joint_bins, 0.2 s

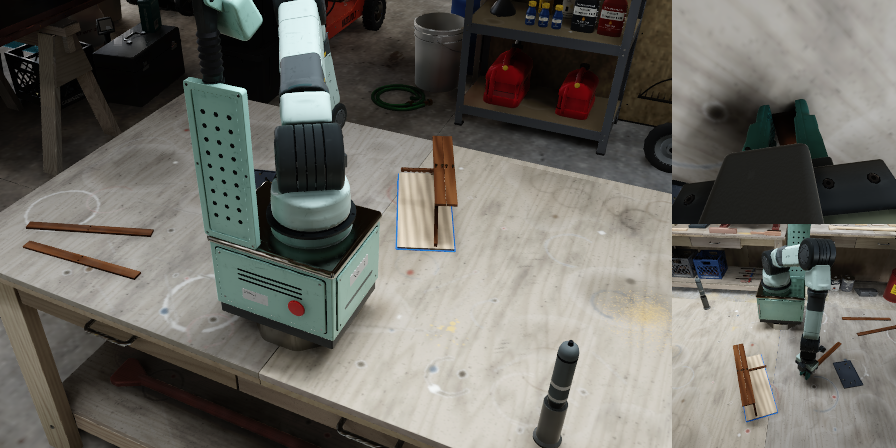R joints -32 59 -10 108 33 16 35, 407 148 14, 0 0 -100, -64 -77 0, 24. Camera -927 -554 1003, 72 37 -58, 45 -89 -1

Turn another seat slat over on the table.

128 128 128 128 128 128 128 101
